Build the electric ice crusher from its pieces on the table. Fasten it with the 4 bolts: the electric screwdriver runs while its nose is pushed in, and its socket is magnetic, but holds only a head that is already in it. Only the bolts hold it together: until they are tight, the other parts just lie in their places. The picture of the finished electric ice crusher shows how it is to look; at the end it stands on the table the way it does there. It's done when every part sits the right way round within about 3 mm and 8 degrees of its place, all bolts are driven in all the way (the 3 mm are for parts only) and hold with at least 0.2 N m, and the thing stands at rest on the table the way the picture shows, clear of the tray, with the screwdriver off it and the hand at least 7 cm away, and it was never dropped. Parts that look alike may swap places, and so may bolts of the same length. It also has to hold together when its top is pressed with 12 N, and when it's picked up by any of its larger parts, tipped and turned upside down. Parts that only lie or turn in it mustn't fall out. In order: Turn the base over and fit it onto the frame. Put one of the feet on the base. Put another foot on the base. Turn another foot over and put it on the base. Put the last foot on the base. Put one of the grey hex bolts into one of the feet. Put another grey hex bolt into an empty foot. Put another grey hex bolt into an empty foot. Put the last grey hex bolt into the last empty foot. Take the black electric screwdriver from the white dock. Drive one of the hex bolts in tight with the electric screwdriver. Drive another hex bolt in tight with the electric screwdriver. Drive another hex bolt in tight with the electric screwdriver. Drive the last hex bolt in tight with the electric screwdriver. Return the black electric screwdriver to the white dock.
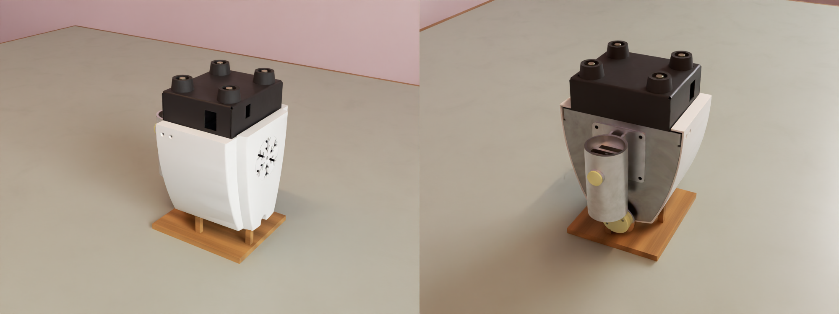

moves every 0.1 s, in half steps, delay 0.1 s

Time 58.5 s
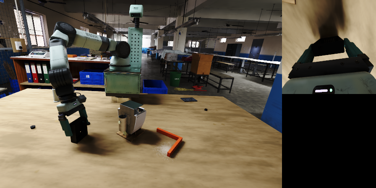C519 R434594387529595491471499404094e393495458

R496504502488500462500
R496506502490500463500
R497508500490500463496
R496508499489500465500
R494508501491500469500
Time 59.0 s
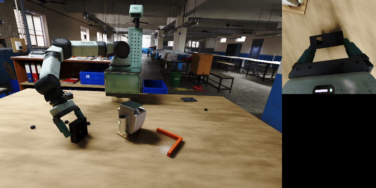C519 R433595387558579482471500404093e383516471

R497506500492500477507
R499506502495502484500
hold
hold
hold
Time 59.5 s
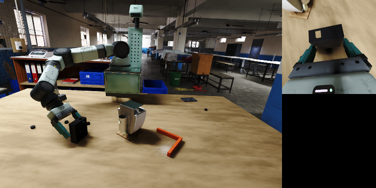C519 R432596388567571479470500405090e382525475

R500500500500500500492
hold
R500500500500500500492
hold
R500500500500500500492
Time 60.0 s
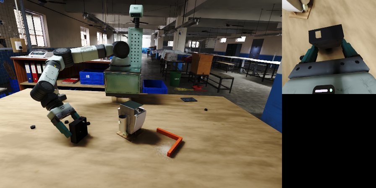C519 R432596388567571479470500405077e382525475

hold
hold
hold
R500500500500500500492
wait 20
R500498500
R500492500
R500482500
R503468500
R507452497500500503500
